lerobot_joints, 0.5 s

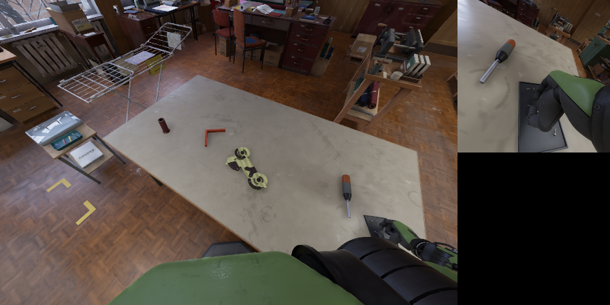R joints -48 64 57 17 101, 176 -660 772, 9 15 -98, 78 -62 -2, 6, tips 17 32 106, 18 62 108, 6 44 74, -10 40 66. Torso joints 760. Base. Head -5 54. Camera 123 -7 1505, 59 -5 -81, -9 -100 0
{"j1.pos": -48.3, "j2.pos": 63.9, "j3.pos": 56.8, "j4.pos": 16.8, "j5.pos": 100.5, "grip.pos": 6, "thumb_x.pos": 17.5, "thumb_y.pos": 31.7, "thumb_z.pos": 106.0, "index_x.pos": 18.1, "index_y.pos": 61.9, "index_z.pos": 108.0, "middle_x.pos": 6.1, "middle_y.pos": 43.6, "middle_z.pos": 74.1, "ring_x.pos": -9.9, "ring_y.pos": 40.4, "ring_z.pos": 66.4, "t1.pos": 759.6, "forward.pos": 0.0, "left.pos": 0.0, "turn_left.pos": 0.0, "pan.pos": -4.9, "tilt.pos": 53.9}

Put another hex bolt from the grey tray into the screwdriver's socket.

{"j1.pos": -44.4, "j2.pos": 60.3, "j3.pos": 56.2, "j4.pos": 13.5, "j5.pos": 96.1, "grip.pos": 6, "thumb_x.pos": 17.5, "thumb_y.pos": 30.7, "thumb_z.pos": 106.2, "index_x.pos": 18.0, "index_y.pos": 61.9, "index_z.pos": 108.0, "middle_x.pos": 6.1, "middle_y.pos": 43.0, "middle_z.pos": 73.8, "ring_x.pos": -9.9, "ring_y.pos": 40.4, "ring_z.pos": 65.9, "t1.pos": 759.4, "forward.pos": 0.0, "left.pos": 0.0, "turn_left.pos": 0.0, "pan.pos": -5.0, "tilt.pos": 53.9}
